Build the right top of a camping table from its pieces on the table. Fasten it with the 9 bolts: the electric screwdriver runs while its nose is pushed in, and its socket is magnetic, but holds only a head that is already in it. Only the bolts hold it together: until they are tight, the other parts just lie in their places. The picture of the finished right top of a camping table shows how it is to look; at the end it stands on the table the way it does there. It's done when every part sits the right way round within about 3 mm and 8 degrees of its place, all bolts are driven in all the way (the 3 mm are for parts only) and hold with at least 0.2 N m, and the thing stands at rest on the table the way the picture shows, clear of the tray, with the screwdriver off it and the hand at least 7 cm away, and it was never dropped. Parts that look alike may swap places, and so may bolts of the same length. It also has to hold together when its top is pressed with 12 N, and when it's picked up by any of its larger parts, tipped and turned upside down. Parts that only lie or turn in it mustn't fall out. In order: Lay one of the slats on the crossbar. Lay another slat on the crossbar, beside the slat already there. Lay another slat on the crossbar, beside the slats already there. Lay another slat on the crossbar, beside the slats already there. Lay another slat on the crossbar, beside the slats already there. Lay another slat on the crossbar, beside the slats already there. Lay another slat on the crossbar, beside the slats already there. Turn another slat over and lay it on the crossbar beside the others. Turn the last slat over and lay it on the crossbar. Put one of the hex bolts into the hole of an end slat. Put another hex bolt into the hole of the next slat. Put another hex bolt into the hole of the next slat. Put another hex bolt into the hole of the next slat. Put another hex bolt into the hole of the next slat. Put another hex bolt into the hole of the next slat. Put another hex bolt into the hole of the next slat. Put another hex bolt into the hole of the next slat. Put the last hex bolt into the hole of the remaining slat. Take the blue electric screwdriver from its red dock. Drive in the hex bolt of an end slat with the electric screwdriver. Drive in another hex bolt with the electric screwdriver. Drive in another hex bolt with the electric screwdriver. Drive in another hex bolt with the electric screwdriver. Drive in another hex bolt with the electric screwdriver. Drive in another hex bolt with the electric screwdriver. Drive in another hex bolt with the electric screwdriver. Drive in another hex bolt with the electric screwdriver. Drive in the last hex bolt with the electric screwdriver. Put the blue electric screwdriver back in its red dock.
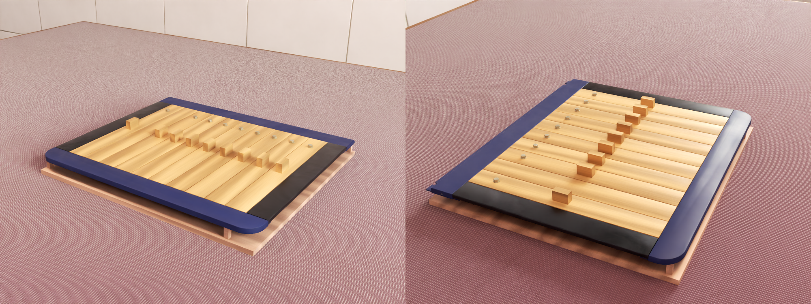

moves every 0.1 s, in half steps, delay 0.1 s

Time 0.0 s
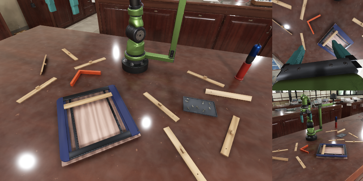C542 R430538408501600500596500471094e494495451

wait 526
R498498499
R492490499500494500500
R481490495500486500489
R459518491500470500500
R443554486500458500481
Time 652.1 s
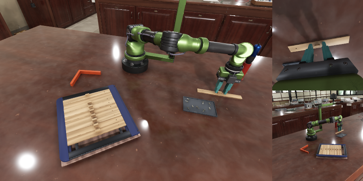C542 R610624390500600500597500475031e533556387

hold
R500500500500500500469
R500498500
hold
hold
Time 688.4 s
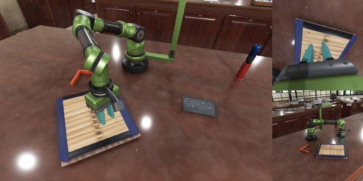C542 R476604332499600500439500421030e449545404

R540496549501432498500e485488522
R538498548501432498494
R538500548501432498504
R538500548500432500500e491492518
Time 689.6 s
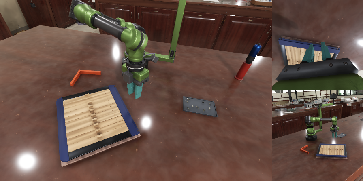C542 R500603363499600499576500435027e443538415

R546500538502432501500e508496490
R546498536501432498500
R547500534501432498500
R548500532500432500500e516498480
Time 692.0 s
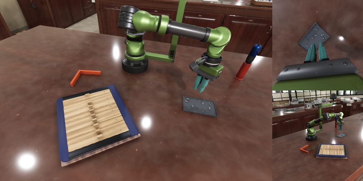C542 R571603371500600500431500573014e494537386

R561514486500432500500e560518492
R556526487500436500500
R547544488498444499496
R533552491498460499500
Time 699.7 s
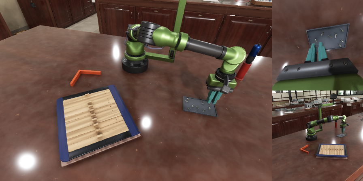C542 R586618366500600501402500520012e511548382

R502526471
R501528475
R499528485498498499500
R501522492
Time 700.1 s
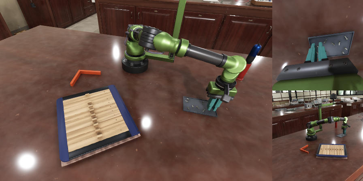C542 R586623361500600501402500519012e513551381

R501514496500500500500
hold
R500502500
hold
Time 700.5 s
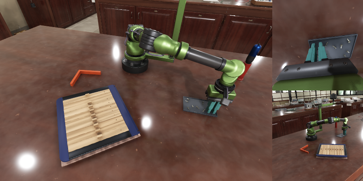C542 R587626360500600500402500519012e514553381

R500500500500500500488
hold
R500500500
hold
hold
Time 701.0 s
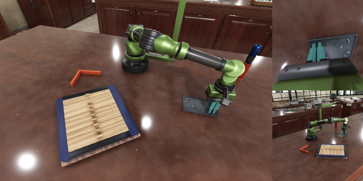C542 R587626360500600500402500519006e514553381

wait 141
R500492500
R498472499e495490502
R492448497497502501500
R481426493493504502500
R464418487486508503500
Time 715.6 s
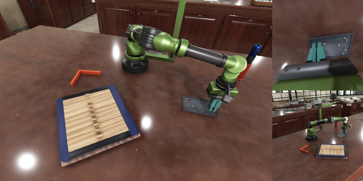C542 R586620360500600500402500519006e513550382

R439428473476516506500e453440519
R416446463466522511500
R400464459463524514500
R394478459460526515500e449450528
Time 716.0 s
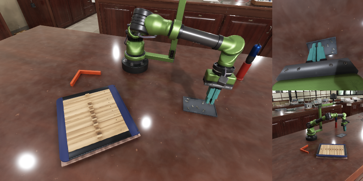C542 R574605355494598483405500530006e503537386

R392488458461528518500
R391492456461528520500
R389494455462528522500e481470523
R389496455463528525500
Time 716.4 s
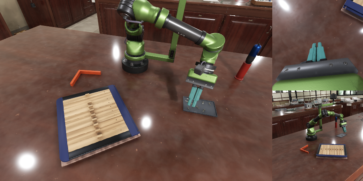C542 R551602346477588458412500548006e494527392

R388496457464528527500
R389494459464526527500e505488508
R389494461466526530500
R388496463469528531500
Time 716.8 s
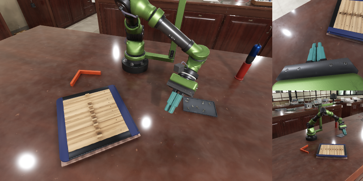C542 R527601336453568444424500565006e493523396

R389498466471528532500e517514487
R394508470473526533500
R409526475476522530500
R434538482484516522500
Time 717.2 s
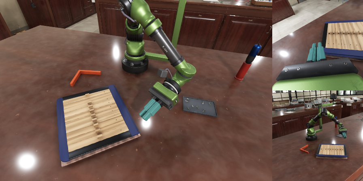C542 R504601329429542444438499579006e496526393

R465542491491510512500
R489536500e518522485
R499520502
hold
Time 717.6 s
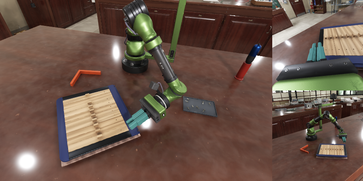C542 R494609327420529447445500583006e500533388

hold
R502502501
hold
hold
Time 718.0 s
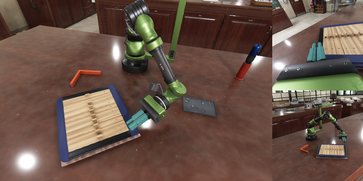C542 R494610327420530447445500583006e501533388

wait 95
R497500501
R486502503
R475502506
R467506509
R464508510
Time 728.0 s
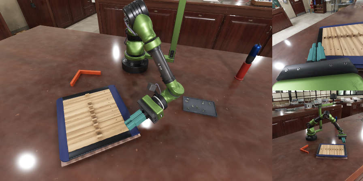C542 R492610327420530447445500583006e499533388

R471512509
R481514506
R490514503
R496508500
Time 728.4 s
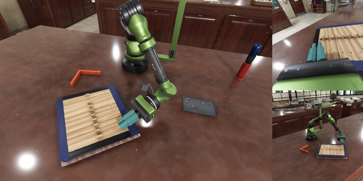C542 R486612329420530447445500583006e496533389

hold
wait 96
R500502500
R500504500497500501500
R500504500e513502499
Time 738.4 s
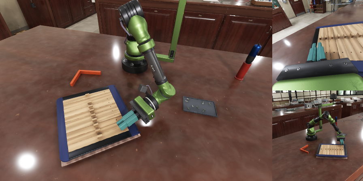C542 R485614329420530447445500583006e496533388

R500504500
R500504500
hold
R500504500
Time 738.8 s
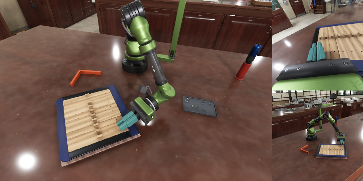C542 R485615329420529447445500583006e498534388

R500504500
hold
hold
hold
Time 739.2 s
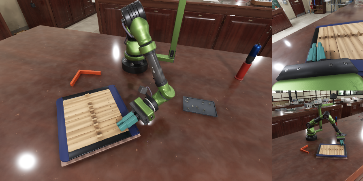C542 R485615329420529447445500583006e498534388

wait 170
R501502498500500500514
R501502498500500500505
R500500500
hold
hold
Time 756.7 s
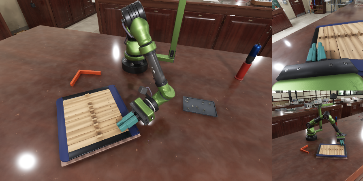C542 R485615329420529447445500583013e498534387

hold
hold
R500494500
R502486501
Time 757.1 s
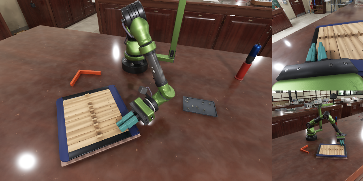C542 R485615329420529447445500583011e498534388

R502474501
R503460503501504498500
R508444520504516495500
R517438540506530489500
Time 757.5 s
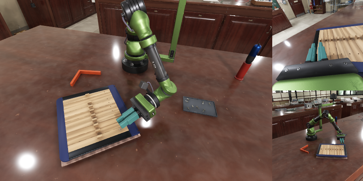C542 R486609330419530449447500585011e498530390

R527452561507544481500
R536474577508556477500
R539490585507562475500e509496503
R543498586505562474500
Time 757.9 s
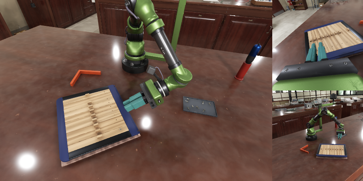C542 R492600344412544480478501598011e500523395

R544504584501562473500
R545506580497564473500
R548508579494564475500e474506497
R551508576494564476500
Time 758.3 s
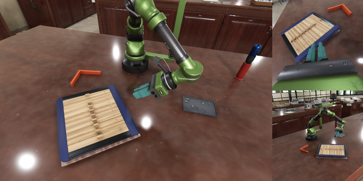C542 R501600361422560517523501597011e500523396

R555506571489564477500
R559504564487564478500
R566504558484562479500e447510500
R574504548482562480500
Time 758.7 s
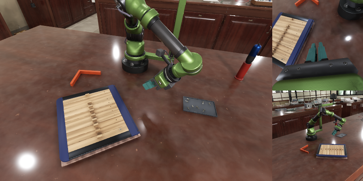C542 R514601376447574542563501577011e492523396

R581504530481562482500
R586504510478564484500
R585504495477564487500e477518492
R583504484476564491500
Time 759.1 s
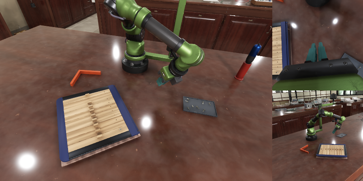C542 R531602381477586546591501542011e484526395

R581504472475564493500
R581504466472562494500
R582504462473562499500e517502494
R582504458471562502500
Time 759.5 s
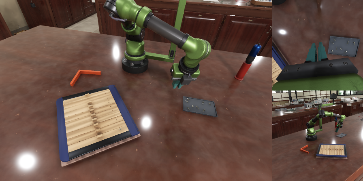C542 R548602375499594534600501498011e483528394

R580506455473562505500
R576508456474562507500e553496494
R574514455475562510500
R571524458476562513500
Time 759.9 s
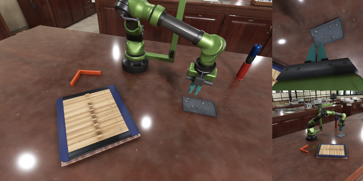C542 R564604367506599515589502454011e493527393

R560542465479552511500
R546556472483540511500
R525556484491522507500e536532483
R507544492
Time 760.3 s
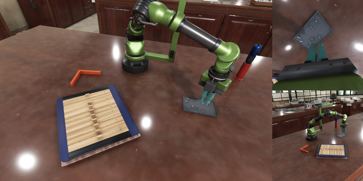C542 R576612360500600501568501427011e508530391

R499524497
R498510499
hold
hold
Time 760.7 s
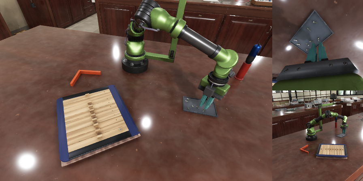C542 R576617360499600500568501426011e510533389

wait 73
R507506505500502500500
R516516510
R522524515500502500500
R525526513500502500500
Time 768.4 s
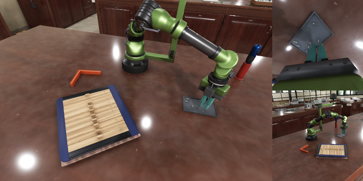C542 R578619361499600500567501426011e511534388

R519526511500502500500
R511526506
R505520504
R502512501
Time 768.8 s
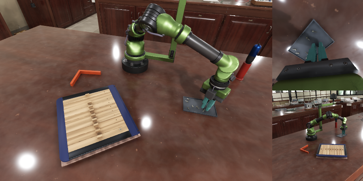C542 R581624363499600500566501425011e515537388

R500506500
R500504500
hold
hold
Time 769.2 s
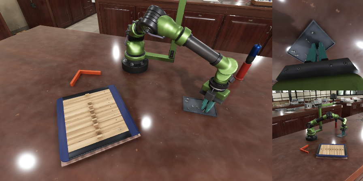C542 R582626363499600500566501425011e515538387

R500500500500502500489
hold
hold
hold
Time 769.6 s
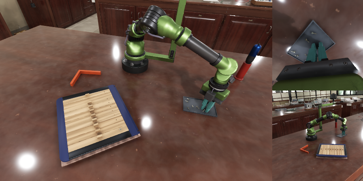C542 R582626363499600500565501424011e515538387

hold
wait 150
R500498500
R500480500
R498458499501498498500
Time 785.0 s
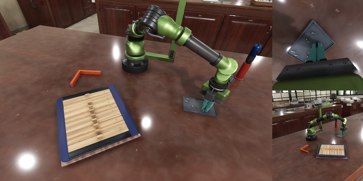C542 R582626363499600500565501424006e515538387

R492432504501492496500
R481416510506484496500e461460518
R458422523512468491500
R436440534517450487500
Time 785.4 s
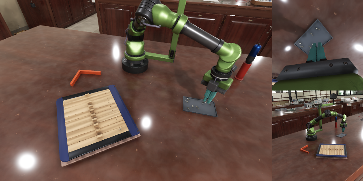C542 R579611364502600503572500430006e510531390

R422462539523440485500e407488509
R415480541528436487500
R411492540529434490500
R411494540530434494500e444512501
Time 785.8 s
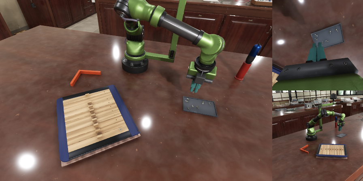C542 R562603373507597522595500467006e492527392

R408496536530434498500
R407498534532434501500
R405498527530434505500
R404496518531434509500e499498502
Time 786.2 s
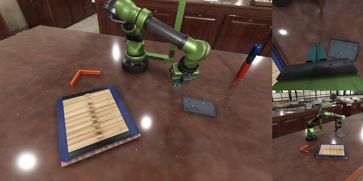C542 R543602380494590543599500515006e483529393

R402496506529434513500
R401498496529434515500
R406498478525434518500
R410498461522436521500
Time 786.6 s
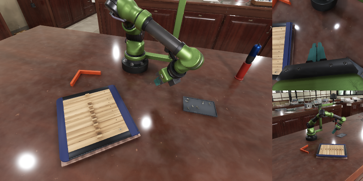C542 R522601381464578551581500558006e485527394

R417496446520434522500
R423496438516434525500
R426494428513434528500e546498498
R429494421510434529500
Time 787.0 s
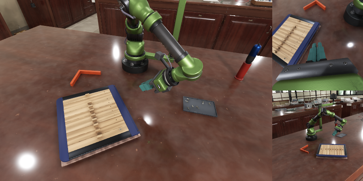C542 R506600369432564536547500588006e495524395

R434494414509432529500
R438494409504432529500
R441500406500432530500e501504496
R445510407497434531500
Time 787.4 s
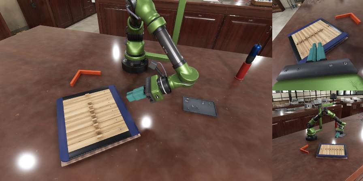C542 R492599351411546501501500600006e501524395

R453532419495444526500
R464554436495454519500
R480558463496472511500
R494550487e496536477
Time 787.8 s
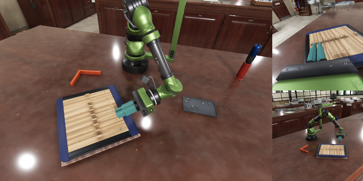C542 R482607336411530467465499594006e500528391

R501536498
R501522498500498500500
R501512498
R502508501
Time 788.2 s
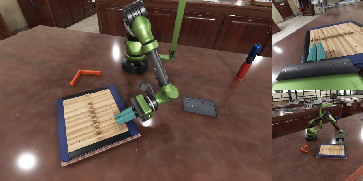C542 R482613335411529464462500593006e499534388

hold
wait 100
R498502499
R498504499
hold
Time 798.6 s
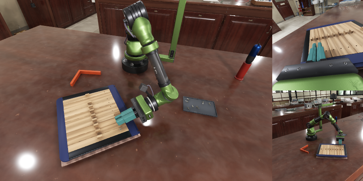C542 R482614336412529464462500593006e499534387

R500502500
R500504500
hold
R500504500
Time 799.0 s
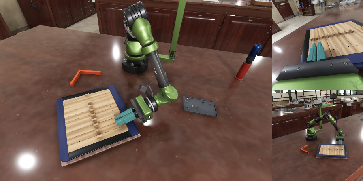C542 R482615336412529464462500593006e499535387

hold
R500504500
hold
hold
